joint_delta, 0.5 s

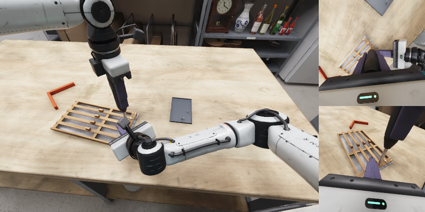R joints 57 18 -94 114 0 -72 -102, 472 86 40, 75 40 -53, 47 -88 0, 0. L joints 108 18 -103 83 108 -85 1, 491 59 164, 0 1 -100, -88 -47 -1, 36. Torso joints 291. Base. Camera 148 -13 498, 66 -11 -74, -16 -99 0

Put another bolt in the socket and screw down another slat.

R499500499497505501499504 L495501498504496506503490 B500500500
